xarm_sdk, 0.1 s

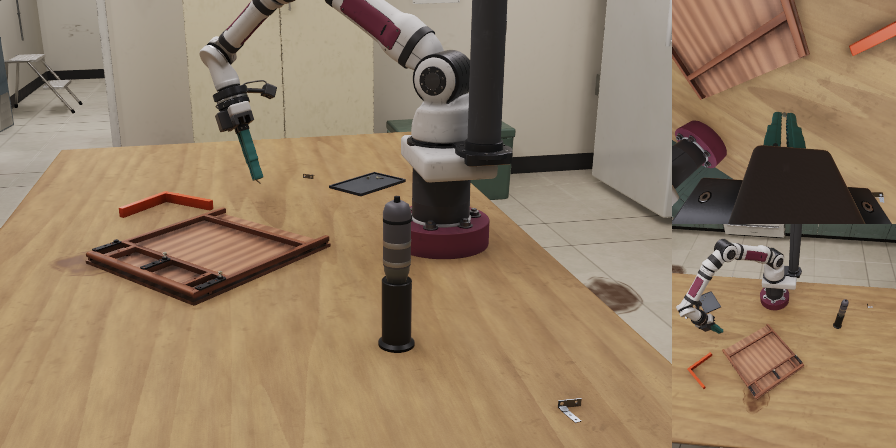R 310 -239 840, -24 31 -92, 20 -91 -36, 6. Camera 360 1285 1254, -13 -94 -33, -99 14 -2
arm.set_servo_cartesian([309.5, -239.2, 840.2, -158.7, 9.3, 16.1])
arm.set_gripper_position(65)

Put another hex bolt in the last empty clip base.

arm.set_servo_cartesian([352.8, -206.1, 842.7, -159.9, -0.7, 21.3])
arm.set_gripper_position(40)
